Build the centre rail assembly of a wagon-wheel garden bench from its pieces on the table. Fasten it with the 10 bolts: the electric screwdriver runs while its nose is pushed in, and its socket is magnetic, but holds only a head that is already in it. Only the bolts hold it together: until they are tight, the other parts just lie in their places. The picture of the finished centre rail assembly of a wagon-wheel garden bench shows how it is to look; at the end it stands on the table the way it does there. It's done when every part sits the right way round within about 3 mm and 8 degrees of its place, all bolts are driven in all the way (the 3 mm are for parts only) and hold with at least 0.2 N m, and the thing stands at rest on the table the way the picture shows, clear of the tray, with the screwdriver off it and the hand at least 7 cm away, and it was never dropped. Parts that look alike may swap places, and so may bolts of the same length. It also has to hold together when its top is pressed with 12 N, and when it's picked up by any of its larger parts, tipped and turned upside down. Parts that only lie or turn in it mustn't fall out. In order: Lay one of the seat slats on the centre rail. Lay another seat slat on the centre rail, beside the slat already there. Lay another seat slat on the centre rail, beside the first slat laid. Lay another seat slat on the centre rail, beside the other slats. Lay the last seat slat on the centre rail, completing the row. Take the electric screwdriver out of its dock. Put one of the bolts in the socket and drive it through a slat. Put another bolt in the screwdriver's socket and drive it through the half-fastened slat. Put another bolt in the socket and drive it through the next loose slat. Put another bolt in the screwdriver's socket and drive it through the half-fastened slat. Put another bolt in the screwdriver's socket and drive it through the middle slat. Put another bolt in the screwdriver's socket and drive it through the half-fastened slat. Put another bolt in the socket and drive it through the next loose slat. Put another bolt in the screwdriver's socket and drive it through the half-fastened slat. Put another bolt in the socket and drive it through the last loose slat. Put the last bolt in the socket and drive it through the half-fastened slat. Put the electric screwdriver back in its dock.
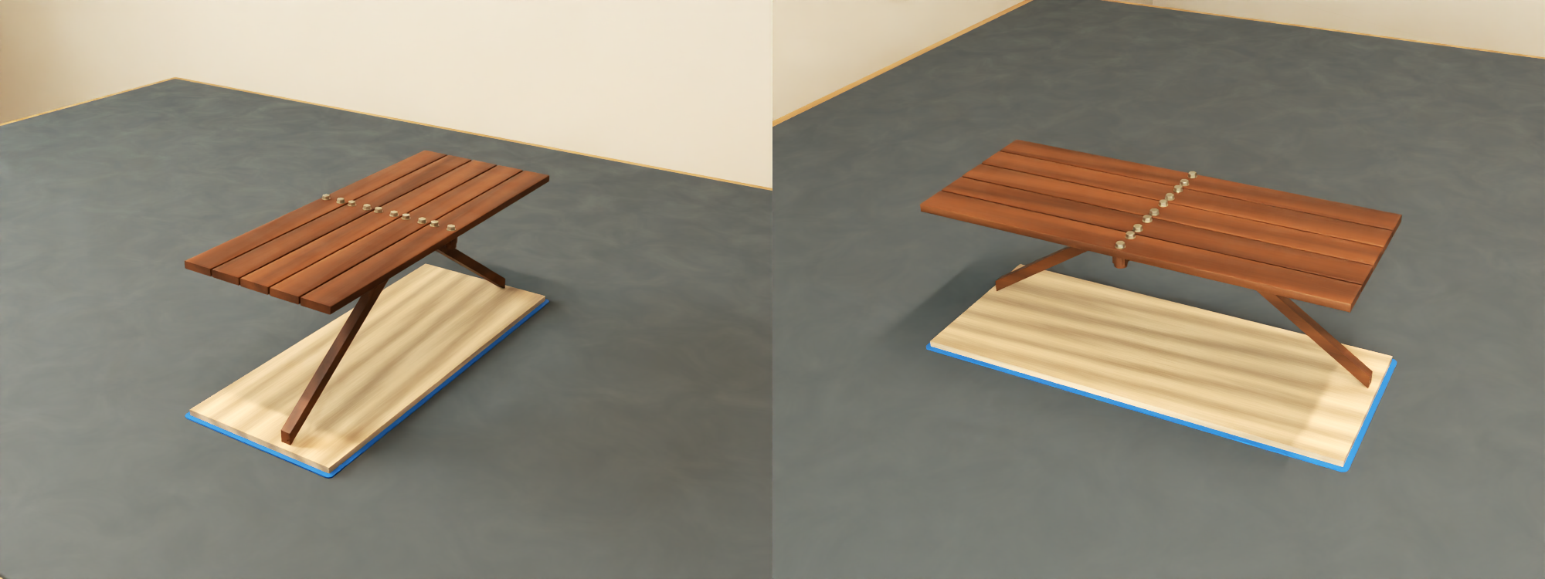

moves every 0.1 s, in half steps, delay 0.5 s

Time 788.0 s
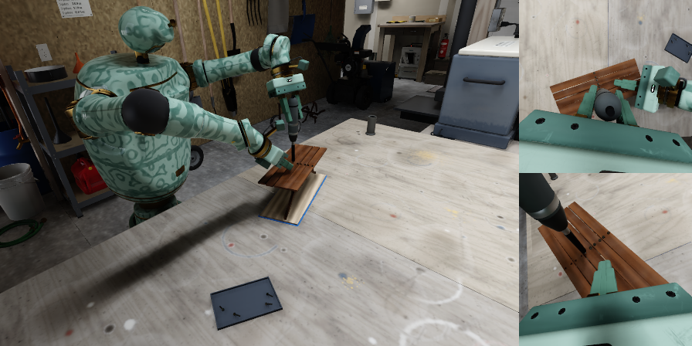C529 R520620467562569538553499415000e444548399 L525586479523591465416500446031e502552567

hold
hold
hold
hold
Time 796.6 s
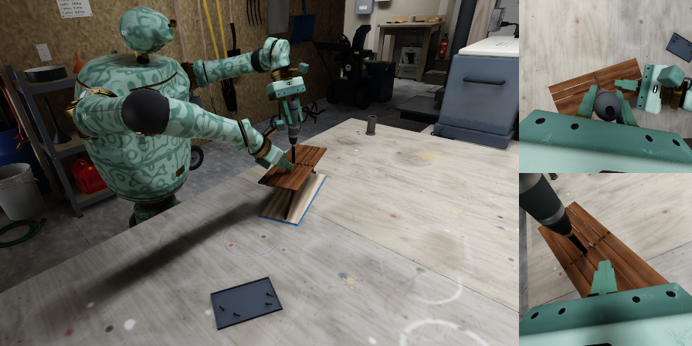C529 R520620467562569538553499415000e444548399 L525588479523591465416501446031e502553568

hold
hold
L500508500
hold
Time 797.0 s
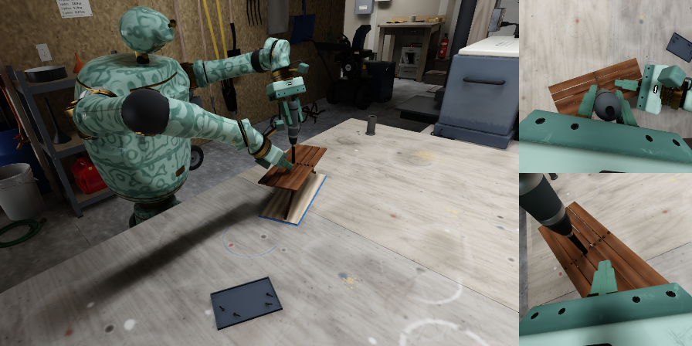C529 R520620467562569538553499415000e444548399 L526588479523591465416500446031e502554568

hold
hold
hold
L498508500
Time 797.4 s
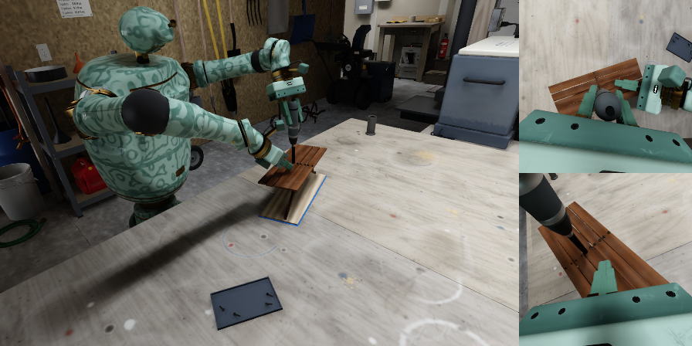C529 R520620467562569538553499415000e444548399 L526588479523591465416500446031e502554568

hold
hold
hold
hold
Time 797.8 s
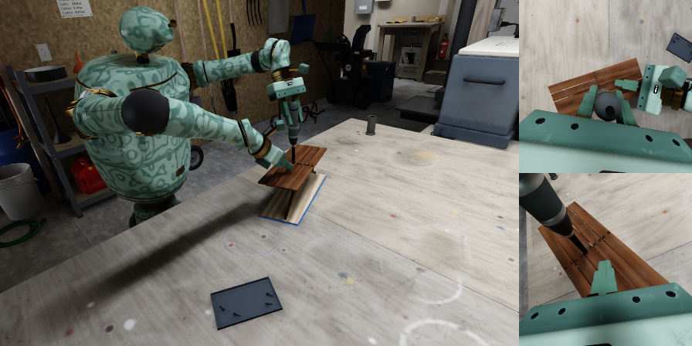C529 R520620467562569538553499415000e444548399 L526588479523591465416500445031e502554568

hold
hold
L500508500
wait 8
Le500490502
hold
hold
hold
hold
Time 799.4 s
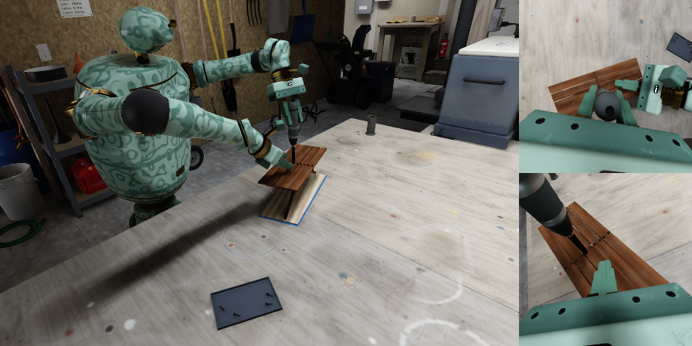C529 R520620467562569538553499415000e444548399 L526588479523591465416500446031e502554568

hold
hold
hold
hold
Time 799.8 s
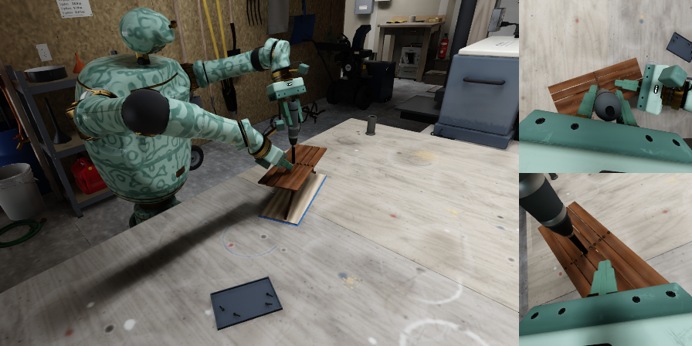C529 R520620467561569538553499415000e444548399 L526588479523591465416500446031e502552568

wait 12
R500502500
R502506500
R502508500
R502508502
R500508502
R500510502
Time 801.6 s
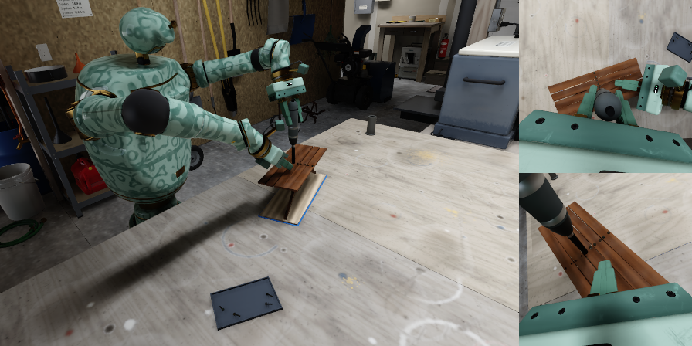C529 R520620467562569538553499415000e444548399 L526588479523591465416500446031e502552568

R500510500
R500500500 L500498500
hold
R500500500
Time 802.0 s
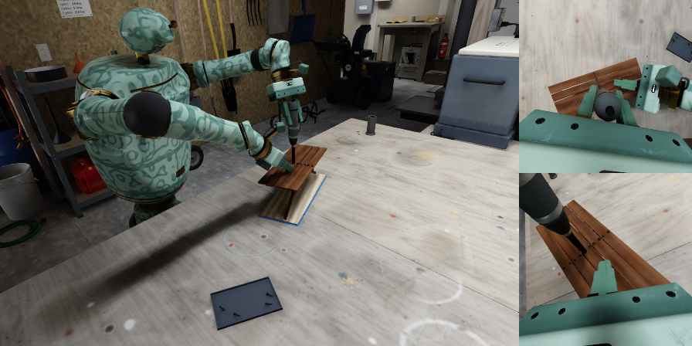C529 R521622467561569538553499415000e445550399 L526588479523591465416500446031e502552568

hold
L500504500500500500500
L500504500
hold
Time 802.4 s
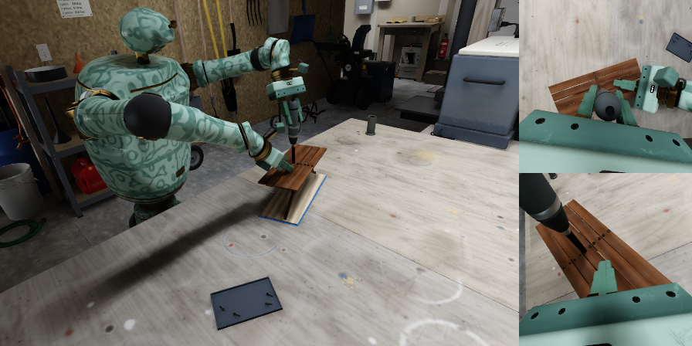C529 R521622468562569538553499415000e445550399 L526588479523591465416500446031e502552568

hold
hold
hold
L500500500
L500496500
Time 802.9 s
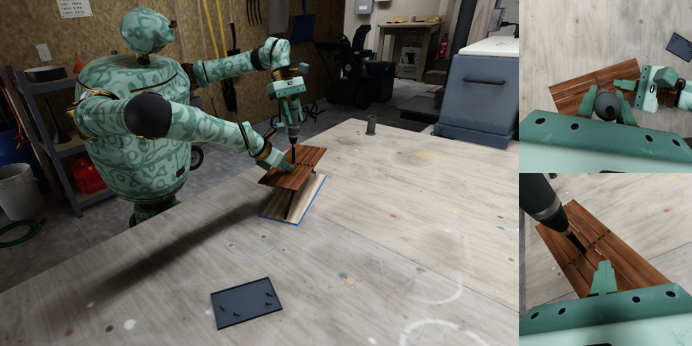C529 R521622468562569538553499415000e445550399 L526588479523591465416500446031e502552568

R498502500 L500490500
R498502500500500502500 L498482502
L498468502
L497462504
L500472502
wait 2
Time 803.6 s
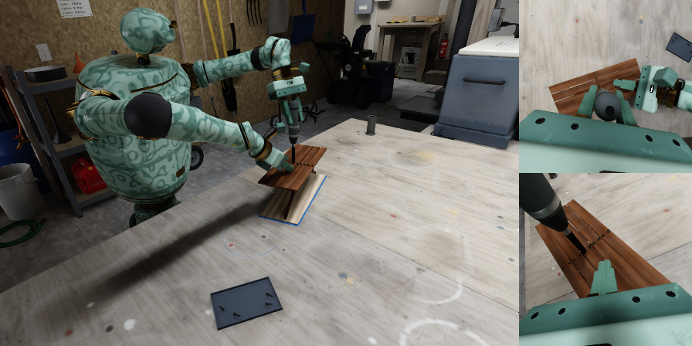C529 R521622467562569538553499415000e445550399 L526587479522591465416500446031e502551568

hold
hold
hold
hold
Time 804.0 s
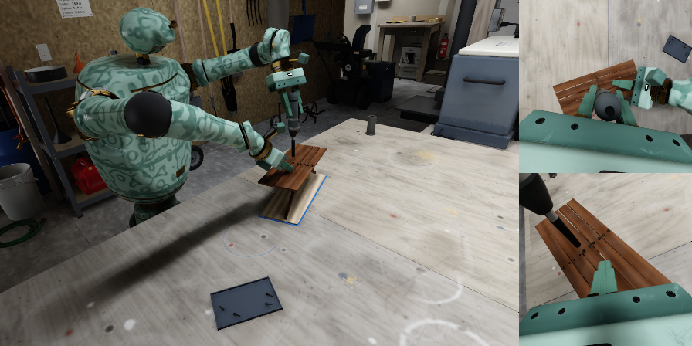C529 R521622467561570538553499415000e445549399 L526581479522591465416500446031e501548568

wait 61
R500500500500500500514 L498496500
R498490500500500500506 L498492500
R496476497500500500508 L498486500
R490458490504506501500 L501478494
R484446477509516504500 L504470489498500498500
R485456459519530510500 L510464479
R488474443528544513500 L514460470
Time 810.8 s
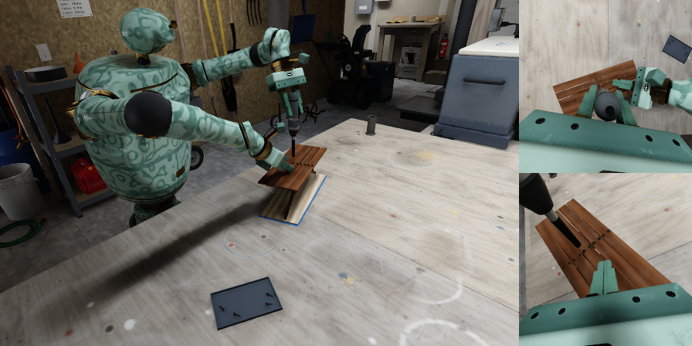C529 R521622467561570538553499415012e445550399 L526581479522591465416500446031e501548567

R490488435534552516500 L515460464500500498500
R490494431536554517500 L514460466
R490496433534556516500 L511464472
R488498433534556516500 L508470477500500502500
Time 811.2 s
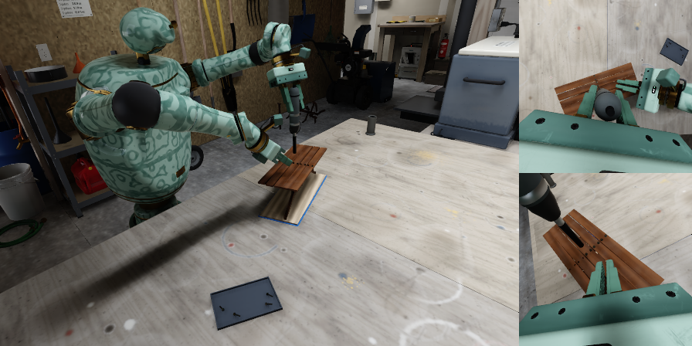C529 R518613464563569536546504411006e441544397 L527577477523591465416500446031e501546566

R488500435534554516500 L505478483
R488502435534554516500 L502482488
R490504435534556516500 L501488494
R492510435534556516500
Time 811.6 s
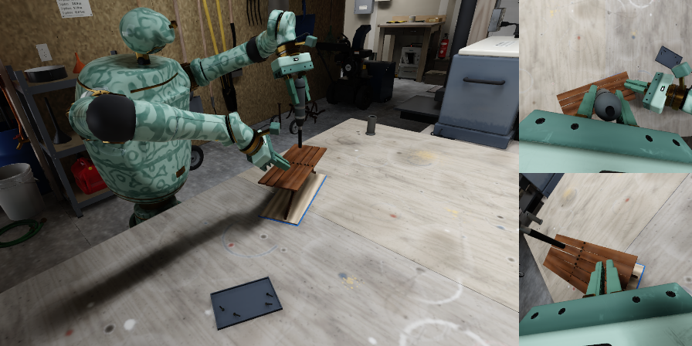C529 R516611450567569528508531405006e432547388 L530569470523591465416501446031e499542557

R490514435534556516500
R487514437534556516500
R487514437532556514500
R487516437532556514504
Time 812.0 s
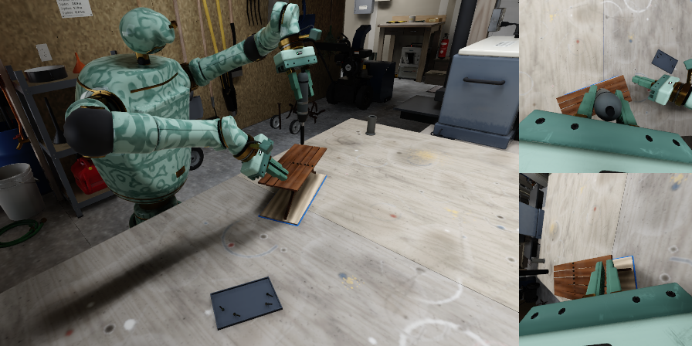C529 R514612436568571518467552421006e424550382 L531565467522591465416500447031e497539550

R489520439532558516500e487500496
R489524439532558516503
R489526439532558516500
R488532435530556516500 L498500502
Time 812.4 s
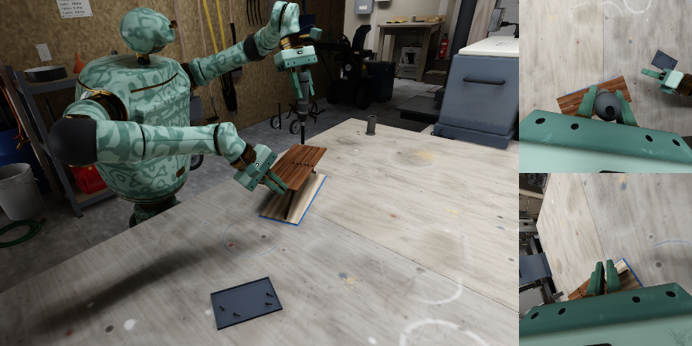C529 R511615422565575509434562458006e419553379 L532565466523591465416500446031e497539550

R490532435530558516500
R485532438528558515500
R483530440528558515500
R481532439528560515504e504500501
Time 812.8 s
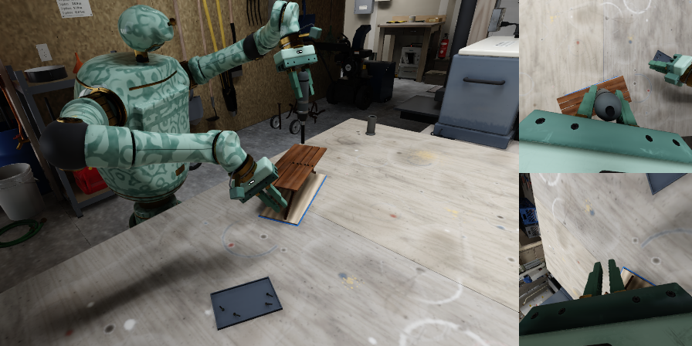C529 R509619409559581501419559505012e415554377 L531564467523591465415500447031e497538550

R483536440525560517500
R485538440523560517500
R487540441523560517500
R487540441523560517500
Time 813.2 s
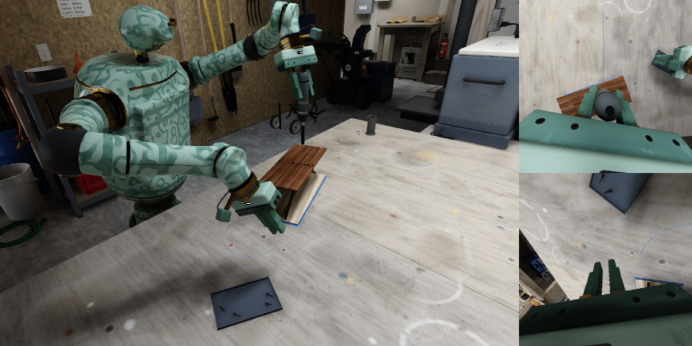C529 R507626396549587497425543550012e414556377 L532565466523591465416500446031e497538550

R488540445521558516500
R487538447520556514503
R489530459514544511500
R493522472511532508494
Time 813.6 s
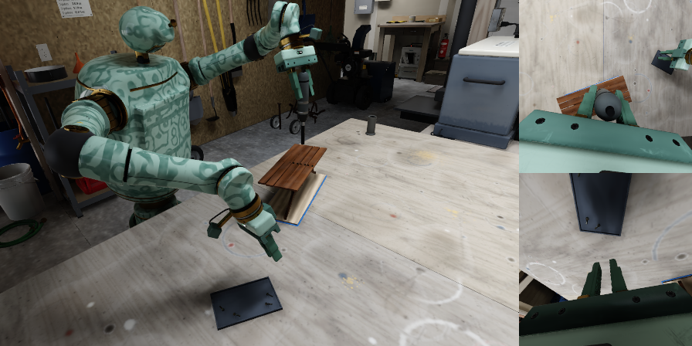C529 R504635382536593496452522585016e416558377 L532565467523591465416500446031e497539550

R497512485505518505500
hold
hold
hold
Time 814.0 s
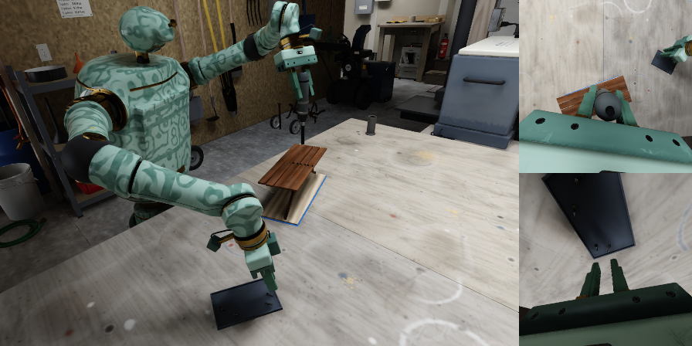C529 R501643371524597498491504599019e421562379 L532565466523591465416500446031e497539550

hold
hold
hold
hold
hold
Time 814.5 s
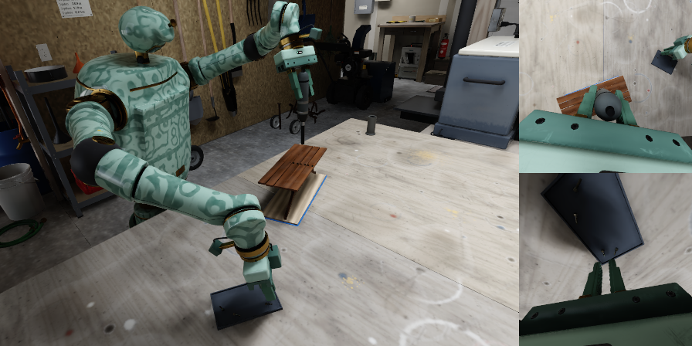C529 R501646368521598499502500600013e423564380 L532565466523591465416500446031e497539550

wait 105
R498500500500500498503
R500508500500498490500
R500516498500496480493e474504485
R500520498500496478500
R500520498502498480500
R500518500501500486500
R496518499
hold
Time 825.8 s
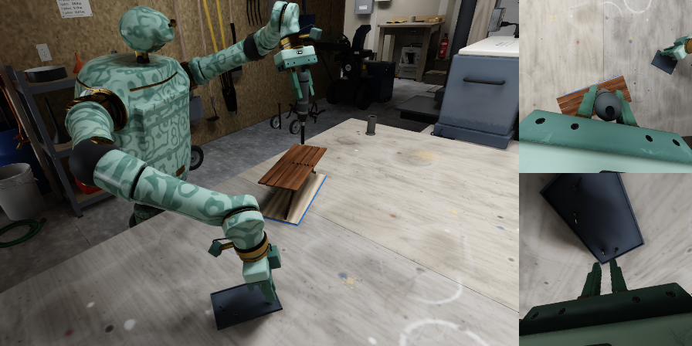C529 R501646368524597499501500600016e422565380 L532565467523591465416500446031e497539550

hold
hold
hold
hold
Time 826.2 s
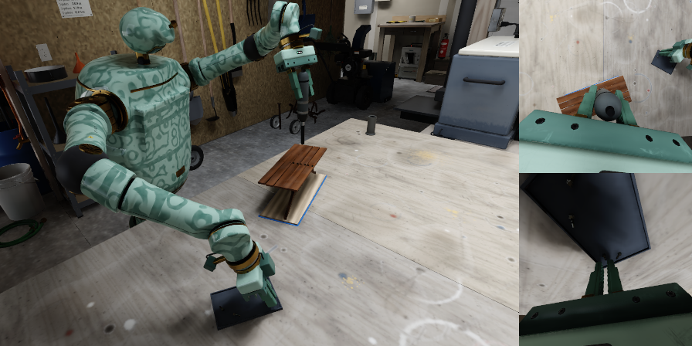C529 R501651367537593500499500600008e417567377 L532565466523591465416500446031e497539550

R500500500
hold
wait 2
R498500502
R500504502
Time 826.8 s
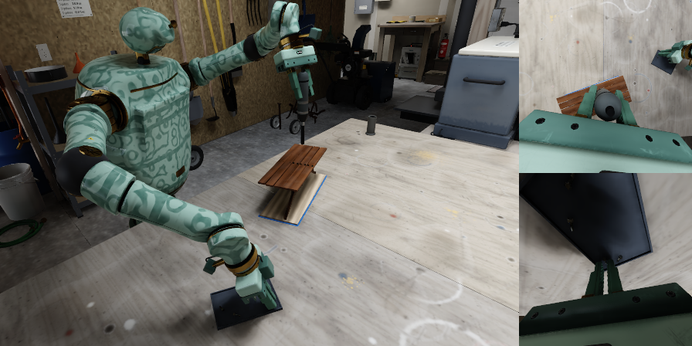C529 R501652367537593500499500600008e417568377 L532565466523591465416500446031e497539550

R498506500
R498498500
hold
R500498500
hold
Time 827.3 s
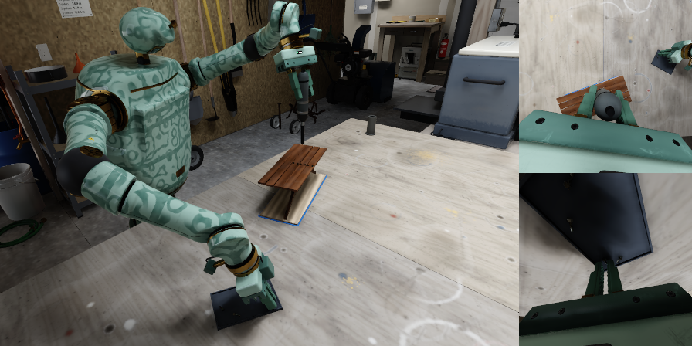C529 R501653367537593500499500600008e417568377 L532565466523591465416500446031e497539550

hold
hold
hold
hold
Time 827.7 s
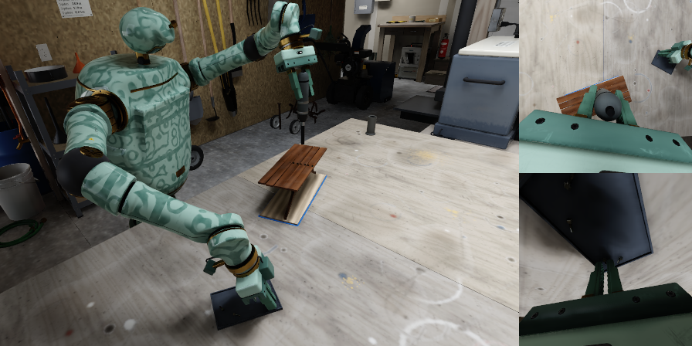C529 R501653367537593500499500600008e417568377 L532565466523591465416500446031e497539550

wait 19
R500498500500498500503
R500496500500498500503
R498496498500500498496
hold
hold
R500498502
R498498502499500504500
R494498501499500508500
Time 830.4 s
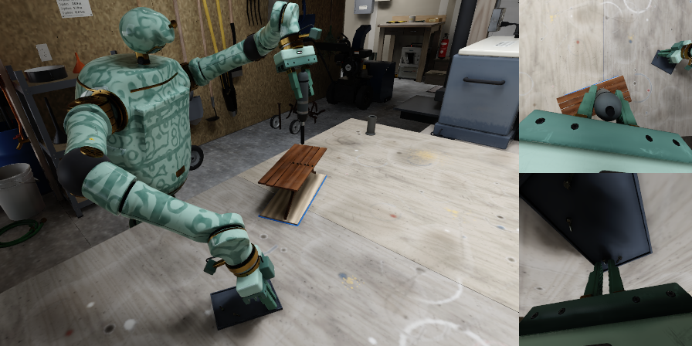C529 R501653367537593501499500600011e417568377 L532565467523591465416500446031e497539550

R489498502499500514500
R487500502501500518500
R488502500500500522500
R490502500500500524500
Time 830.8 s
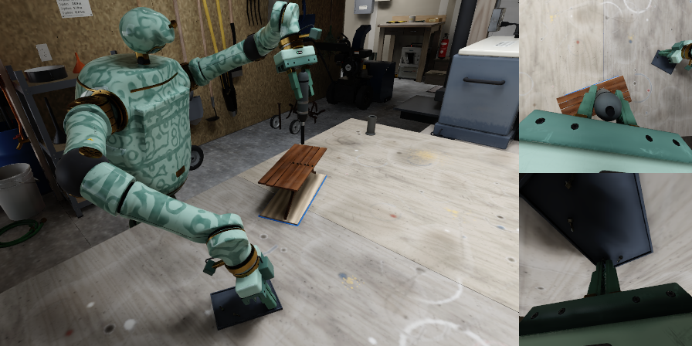C529 R501653367537593501499500600003e417568377 L532565466523591465416500446031e497539550

R491500502499500526500
R494500501500500524500
R498500502498500522500
R500500502498500520500
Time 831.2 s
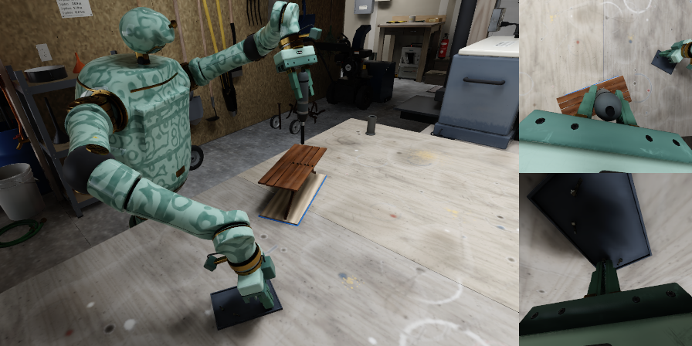C529 R499653367527596500499500600003e419568378 L532565466523591465416500446031e497539550

R500500502499500516500
hold
R498498500500500502500
hold
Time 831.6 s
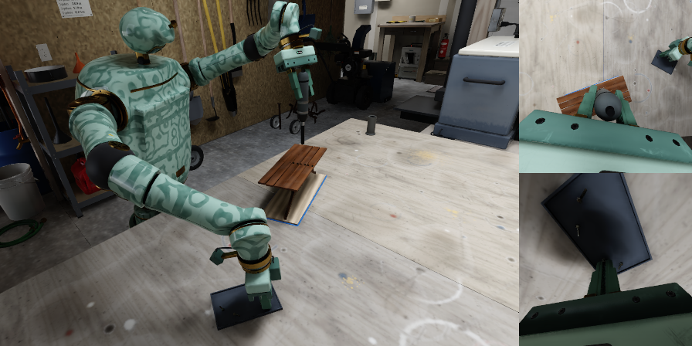C529 R498653367509600500499500600003e427568383 L532565466523591465416500446031e497539550

hold
hold
hold
hold
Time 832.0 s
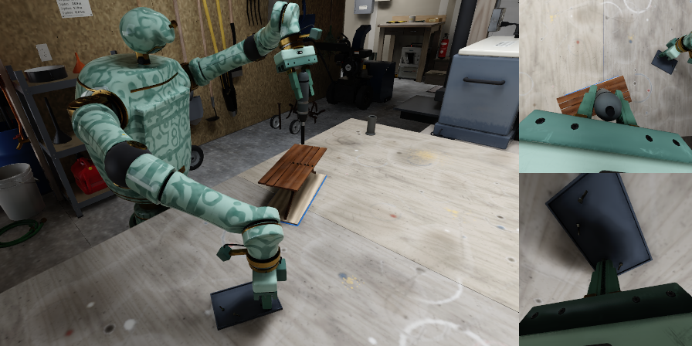C529 R498654367500600500499500600003e434570387 L532565466523591465416500446031e497539550

hold
R498500500
R498502500
R498504500
hold
R498498500
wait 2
R500498502
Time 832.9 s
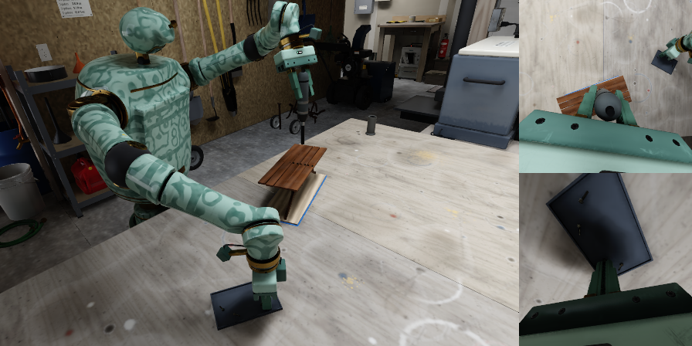C529 R498654367500600500499500600003e434571387 L532565466523591465416500446031e497539550

hold
hold
hold
hold
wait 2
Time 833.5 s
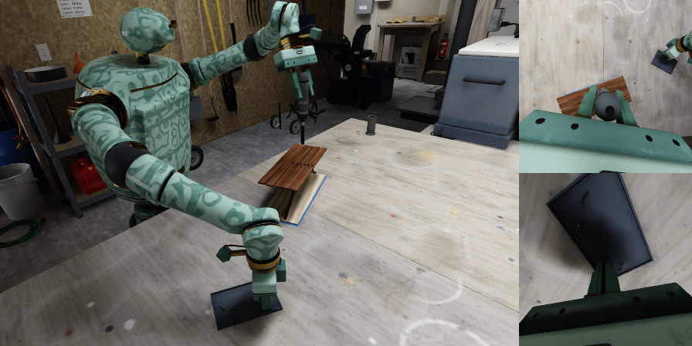C529 R498654367500600500499500600003e434571387 L532565466523591465416500446031e497539550

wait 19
R498498500500500500495
hold
hold
hold
hold
hold
hold
hold
R500498502
hold
hold
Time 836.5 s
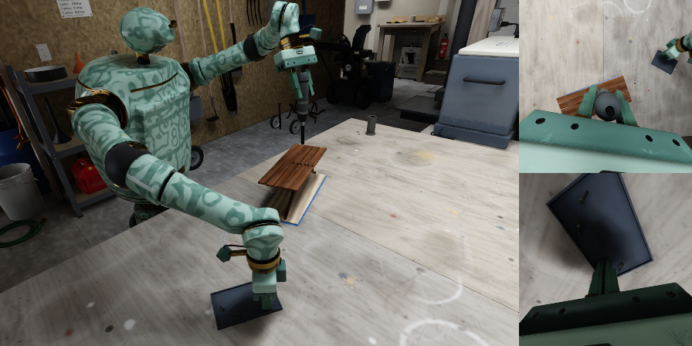C529 R498654367500600500499500600002e434571387 L532565466523591465416500446031e497539550

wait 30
R498496500
R498482502
R497466504500498500500
R499454516496484497500
R503452529495470495500
R508460542491452494500
R511470551487440494500
R513476559485434491500e485474491
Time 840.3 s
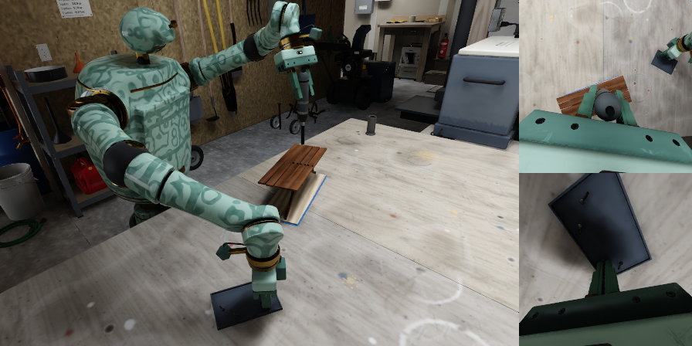C529 R498652367500600500499500600001e433570387 L532565466523591465416500446031e497539550

R513474561486434487500
R513476561486434487500
R515476562484434487500
R513478563484434485500
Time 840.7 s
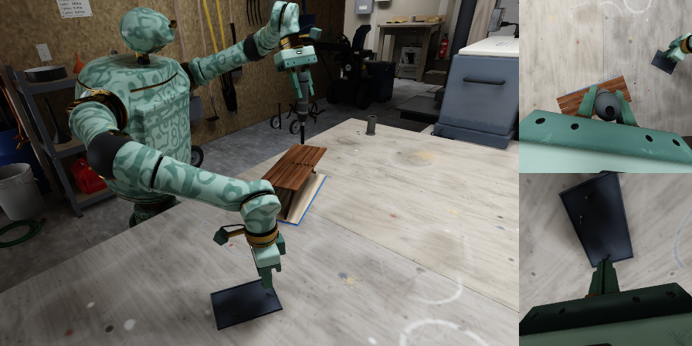C529 R499643374504600495472506596001e429563384 L532565466523591465416500446031e497539550

R515478564485434483500
R513478559483436483500e489494496
R513476559481436480500
R517474562482436478500
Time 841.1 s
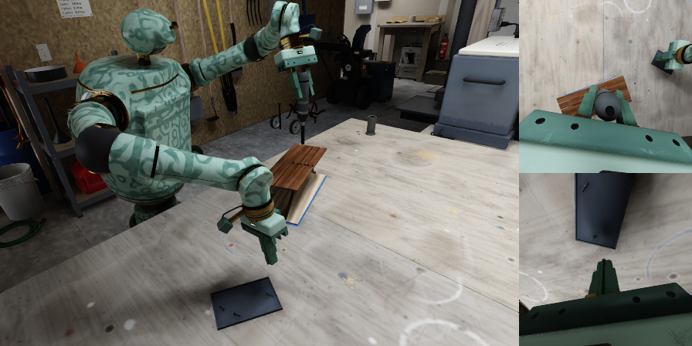C529 R502638387517598489431520570001e426559382 L532565466523591465416500446031e497539550

R519478562480438478500
R517478560480440476500
R513476559478440474500
R511474561477440471500
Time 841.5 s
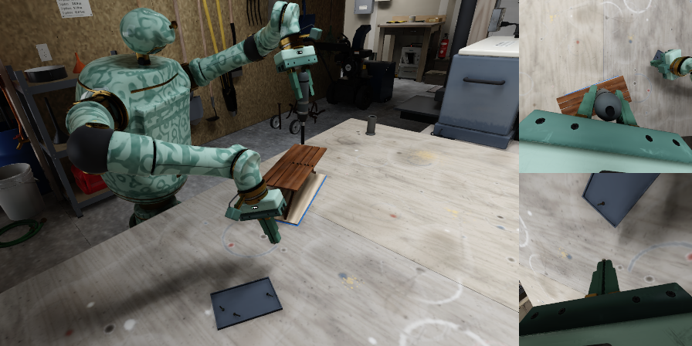C529 R505634400534593489411536527001e424558380 L532565466523591465416500446031e497539550

R512472565477442469500e494506497
R516472566476444467500
R519472564474444467500
R517472564472446464500
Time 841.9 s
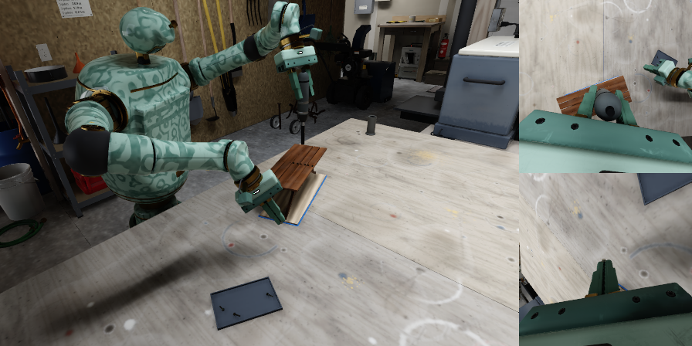C529 R509629413553585495417551479001e422559380 L532565466522591465416500446031e497539550

R515470564472448462500
R511472563473450460500
R509472561471454458500
R509472563470456454500
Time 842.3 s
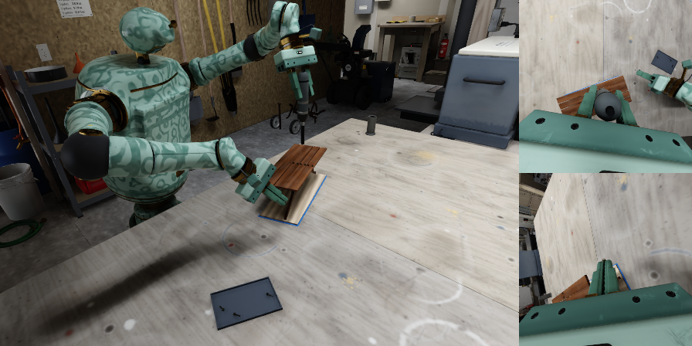C529 R513624426570571507447559439001e421560379 L532565467523591465416500446031e497539550

R508472567470456454500
R506472566470460452500
R508472565470462452500
R517474562473468456500
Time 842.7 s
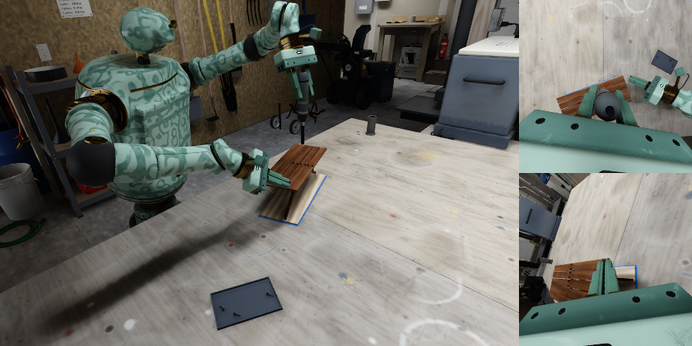C529 R516618439582553523491551414001e422564379 L532565466523591465416500446031e497539550

R526476560478474463500
R535484555485482473500
R540490546491488482500
R537494533496494491500
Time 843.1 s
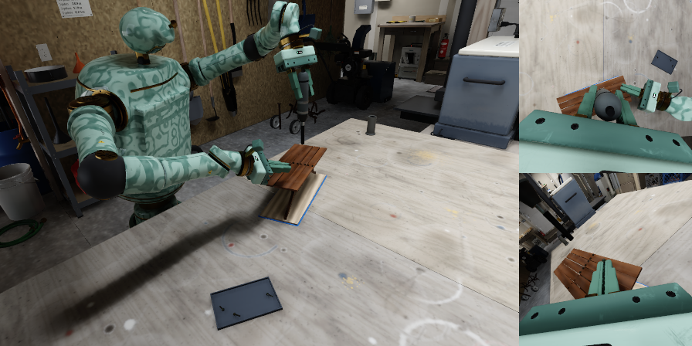C529 R518612453586531540533525409001e423572380 L532565467523591465416500446031e497539550

R531496520
R519498510
hold
hold
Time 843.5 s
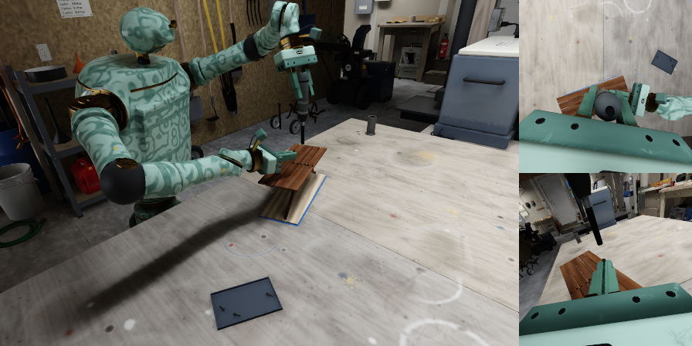C529 R525608466584517551552502414001e430579385 L532565466523591465416500446031e497539550

hold
hold
hold
hold
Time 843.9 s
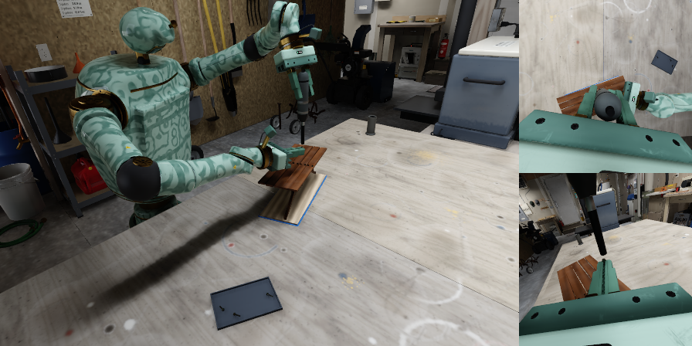C529 R530608469584516552553500415001e435581390 L532565467523591465416500446031e497539550

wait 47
L498498502
L497504504
L495508503
L495508503
R498496502 L498506502
L498504502
L498502502
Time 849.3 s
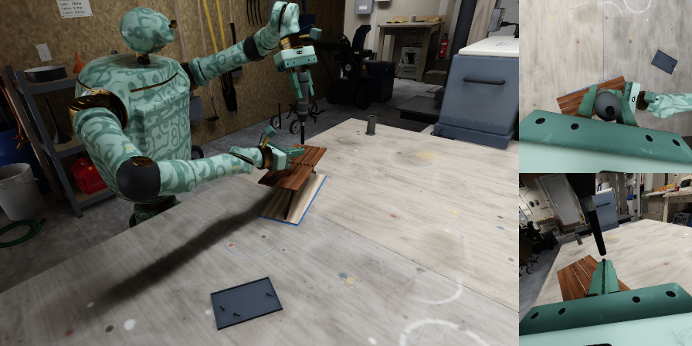C529 R530608469584516552553500415001e435581390 L532565467523591465416500446031e497539550

hold
L500500500
L500500498
L500500498
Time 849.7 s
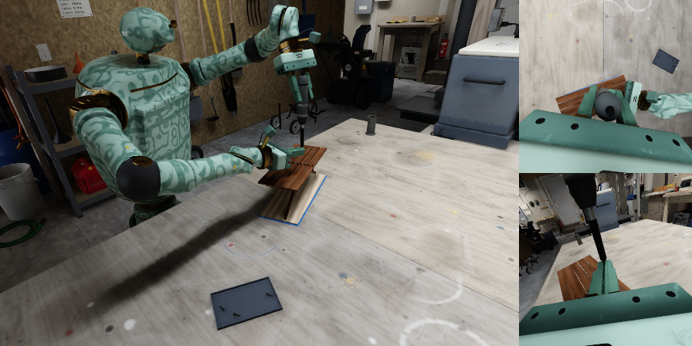C529 R530607469584516552553500415001e436581390 L531567467523591465416500447031e498540551

L497498504
L495498507
L494498501
L497500495
L503498496
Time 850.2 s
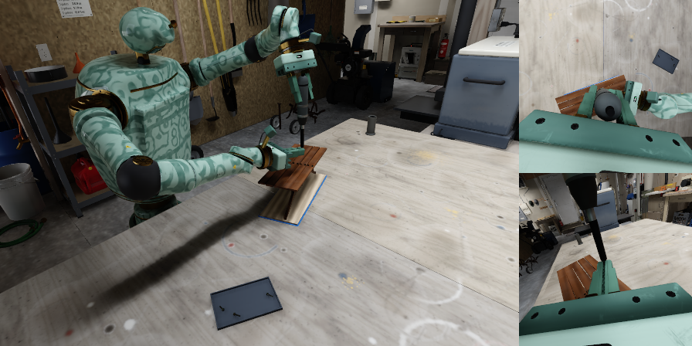C529 R530608469584517552553500415001e436580390 L531567467522591465416500446031e498540551

L504498503
L497498506
L491498502
L497498495
